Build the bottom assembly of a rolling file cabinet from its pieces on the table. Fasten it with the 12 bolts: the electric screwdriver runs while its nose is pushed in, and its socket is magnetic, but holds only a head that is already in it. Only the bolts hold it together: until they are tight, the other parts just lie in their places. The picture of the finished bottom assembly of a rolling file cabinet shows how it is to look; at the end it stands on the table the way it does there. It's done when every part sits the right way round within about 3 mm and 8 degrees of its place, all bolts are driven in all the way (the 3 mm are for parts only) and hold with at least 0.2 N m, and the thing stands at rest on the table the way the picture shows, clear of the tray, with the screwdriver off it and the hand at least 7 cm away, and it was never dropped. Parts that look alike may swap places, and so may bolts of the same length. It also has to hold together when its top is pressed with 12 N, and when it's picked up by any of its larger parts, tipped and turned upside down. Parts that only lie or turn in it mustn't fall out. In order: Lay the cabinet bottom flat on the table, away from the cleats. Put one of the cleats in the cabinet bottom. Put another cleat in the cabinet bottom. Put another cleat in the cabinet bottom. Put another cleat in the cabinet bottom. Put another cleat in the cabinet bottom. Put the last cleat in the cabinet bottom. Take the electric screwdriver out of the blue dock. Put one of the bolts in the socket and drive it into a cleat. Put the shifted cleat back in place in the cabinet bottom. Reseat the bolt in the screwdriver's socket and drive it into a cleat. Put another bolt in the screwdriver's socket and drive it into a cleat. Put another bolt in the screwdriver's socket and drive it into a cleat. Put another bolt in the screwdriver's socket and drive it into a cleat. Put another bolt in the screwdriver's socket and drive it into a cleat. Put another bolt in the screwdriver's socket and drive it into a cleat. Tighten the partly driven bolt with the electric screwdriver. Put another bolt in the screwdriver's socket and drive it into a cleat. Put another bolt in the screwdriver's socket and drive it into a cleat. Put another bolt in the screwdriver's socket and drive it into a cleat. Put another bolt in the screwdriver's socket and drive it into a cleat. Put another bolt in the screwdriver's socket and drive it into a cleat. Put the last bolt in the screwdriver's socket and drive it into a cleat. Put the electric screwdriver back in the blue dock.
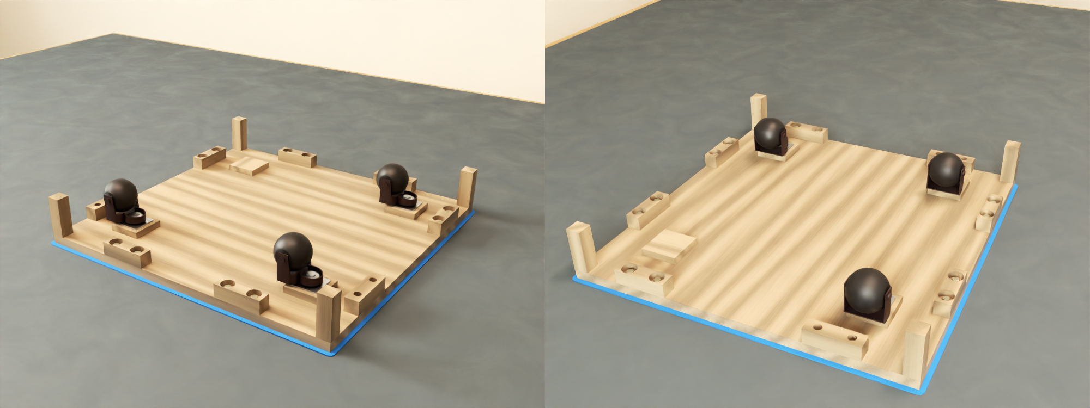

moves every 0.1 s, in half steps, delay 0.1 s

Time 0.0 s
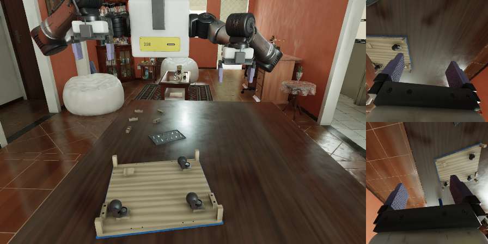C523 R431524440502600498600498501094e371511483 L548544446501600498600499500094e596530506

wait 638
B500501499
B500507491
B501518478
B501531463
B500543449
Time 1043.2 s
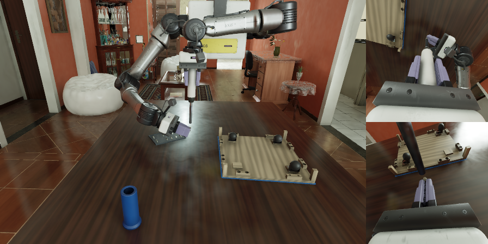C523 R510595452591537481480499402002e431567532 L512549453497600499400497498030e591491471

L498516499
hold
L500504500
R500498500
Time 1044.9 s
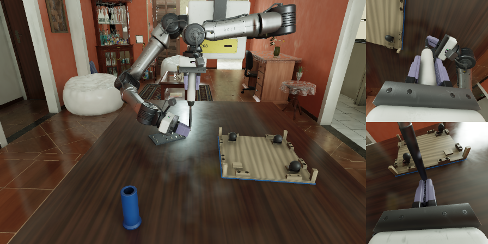C523 R510594452591537481480499402002e431566532 L512552453497600499400497498030e590493470

L500504500
R501498498501498498500
R501498498499494497500
R501498498499490497500
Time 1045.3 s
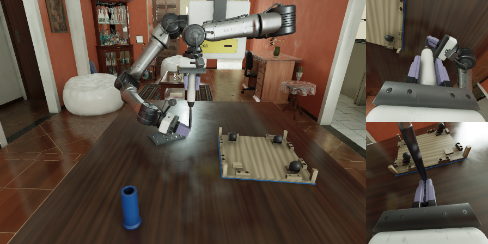C523 R510595452591537482481499402002e431566532 L512553453497600499400497498030e590494471

R501496498500490500500
hold
R500496500500504500500 L498502499500500500500
R499498502499510497500
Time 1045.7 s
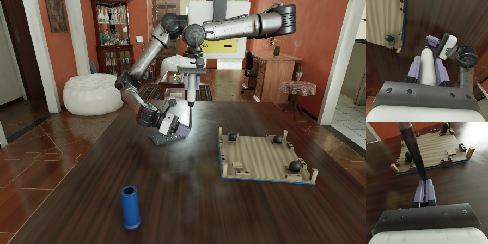C523 R510595451592537487487499401002e432566530 L512552453497600499400497498030e590494471

R499498502499514497500
R500496500501514498500
R499496497500514500500
L501502498
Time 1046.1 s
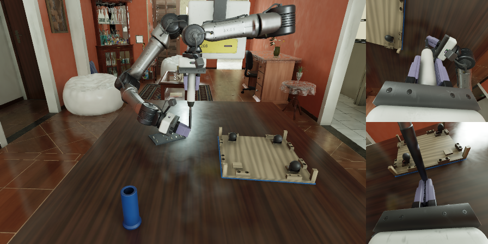C523 R510595452591537479478499402002e431567533 L512553453498600499400498498030e590494471

R501498498501498498500
R501498498501492498500
R501498498498490499500
R500498500498492499500
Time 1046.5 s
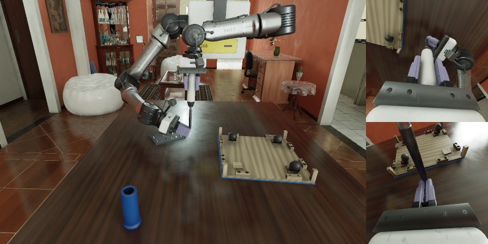C523 R510595451591537479478499403002e431567533 L512553453497600499400497498030e590494471

hold
hold
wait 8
L500498500
L500488500e500486500
